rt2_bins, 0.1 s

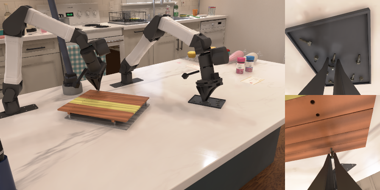R 179 56 820, -26 43 -87, -87 -50 1, 6. L 527 412 777, 30 -3 -95, 9 100 0, 13. Camera 1176 -420 1209, -75 55 -37, 60 80 -3

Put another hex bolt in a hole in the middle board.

0 128 127 128 134 131 128 255 128 128 128 128 128 128 211
